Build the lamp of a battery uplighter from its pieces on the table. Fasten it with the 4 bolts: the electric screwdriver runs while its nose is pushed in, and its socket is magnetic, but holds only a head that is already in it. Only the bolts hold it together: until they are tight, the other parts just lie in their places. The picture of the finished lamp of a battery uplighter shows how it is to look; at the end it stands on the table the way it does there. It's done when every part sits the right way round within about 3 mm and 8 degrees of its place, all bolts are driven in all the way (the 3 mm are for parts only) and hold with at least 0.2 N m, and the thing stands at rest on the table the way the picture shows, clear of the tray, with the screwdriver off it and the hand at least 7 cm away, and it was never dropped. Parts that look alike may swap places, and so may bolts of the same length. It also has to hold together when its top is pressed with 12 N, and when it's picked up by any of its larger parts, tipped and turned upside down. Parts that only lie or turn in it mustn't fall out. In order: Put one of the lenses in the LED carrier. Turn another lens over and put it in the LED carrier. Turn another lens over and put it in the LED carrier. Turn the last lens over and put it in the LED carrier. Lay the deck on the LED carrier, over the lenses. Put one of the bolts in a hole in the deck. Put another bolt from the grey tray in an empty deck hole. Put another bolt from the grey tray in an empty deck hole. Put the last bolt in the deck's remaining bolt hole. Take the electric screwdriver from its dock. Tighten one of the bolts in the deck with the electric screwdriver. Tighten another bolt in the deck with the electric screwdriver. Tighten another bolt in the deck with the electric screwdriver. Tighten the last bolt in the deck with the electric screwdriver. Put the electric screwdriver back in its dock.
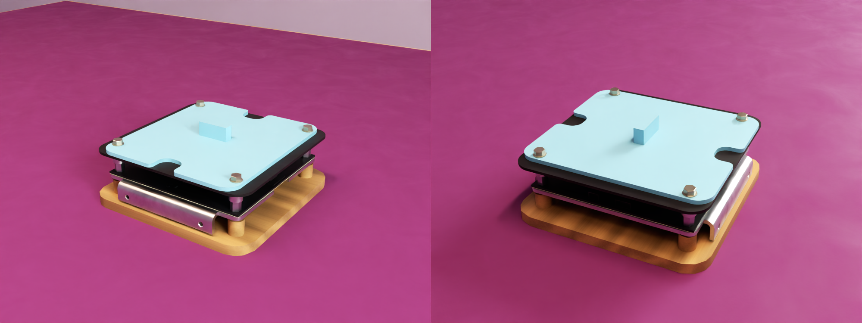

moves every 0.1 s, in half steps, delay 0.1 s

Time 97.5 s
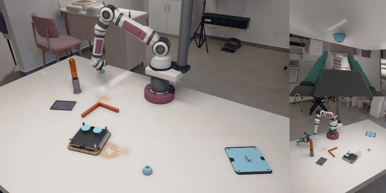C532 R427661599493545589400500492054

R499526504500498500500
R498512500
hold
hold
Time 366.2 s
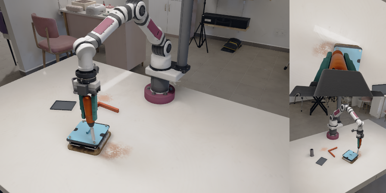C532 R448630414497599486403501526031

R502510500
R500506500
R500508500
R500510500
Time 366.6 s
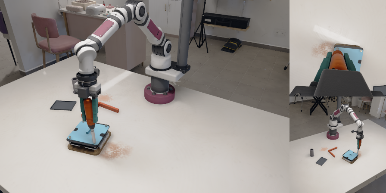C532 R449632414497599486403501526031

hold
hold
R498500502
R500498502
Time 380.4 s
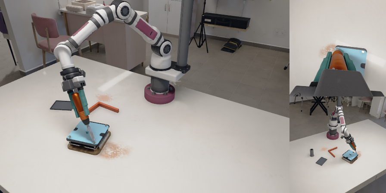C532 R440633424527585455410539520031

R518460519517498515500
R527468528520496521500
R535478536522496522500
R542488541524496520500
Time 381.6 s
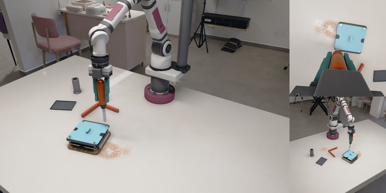C532 R456628440497599486402501522031

hold
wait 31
R500506502
R500514502
R500516502
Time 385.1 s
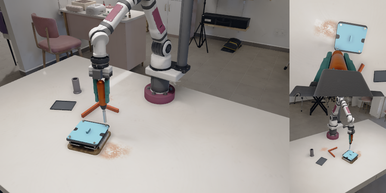C532 R456629440498599486402501522031

R500516502
R500512502
R500508502
R500506500
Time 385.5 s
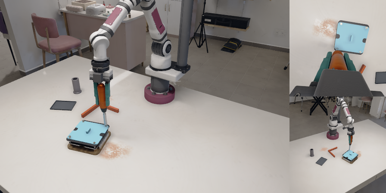C532 R456632440498599486402501522031

R502508500
R502508500
hold
R500504500
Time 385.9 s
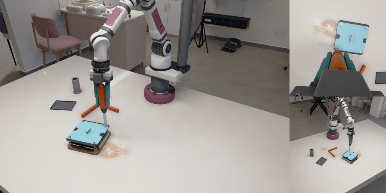C532 R456633440497599486402501522031

R500500502
hold
hold
hold
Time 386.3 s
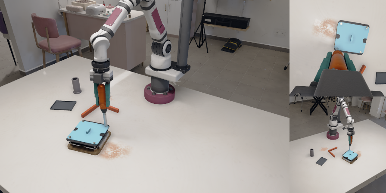C532 R456633440497599485402501522031

hold
hold
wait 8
R500500500
hold
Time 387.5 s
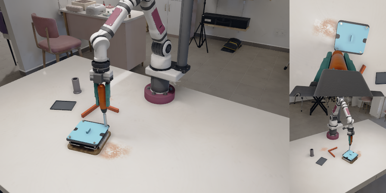C532 R456633440497599485402501522031

R500502500
R500506500
R500508500
R500508500
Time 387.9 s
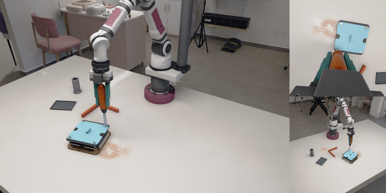C532 R456633440498599486402501522031

hold
R500506502
R500508500
R500510500
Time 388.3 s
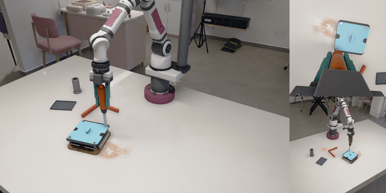C532 R456634440498599485402501522031

hold
R500508500
R500508500
hold
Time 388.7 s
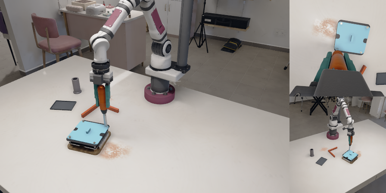C532 R456634440498599486402501522031

R500510500
hold
R500510500
hold
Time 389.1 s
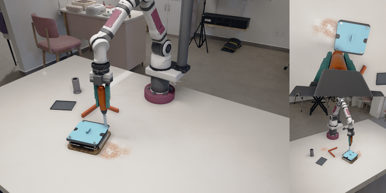C532 R456634440498599486402501522031

R500510500
hold
R500512502
hold
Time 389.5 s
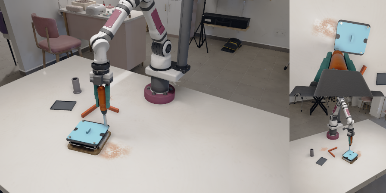C532 R456635440498599486402501522031

R500512502
R500512500
R500514500
hold
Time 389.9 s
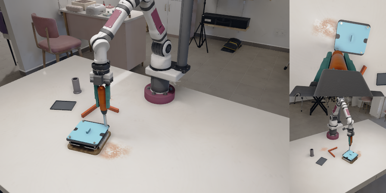C532 R456635440498599485402501522031

R500514500
hold
hold
hold
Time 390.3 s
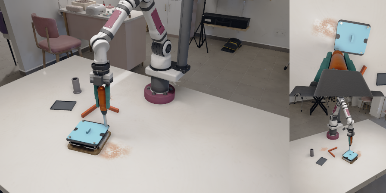C532 R456635440498599486402501521031

hold
hold
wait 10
R500508500
R500500502
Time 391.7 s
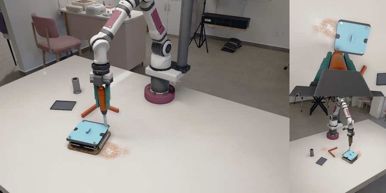C532 R456635440498599486402501522031

R494498503499500496500
R489500504498500490500
R483502505498500486500
R479502506495500483500
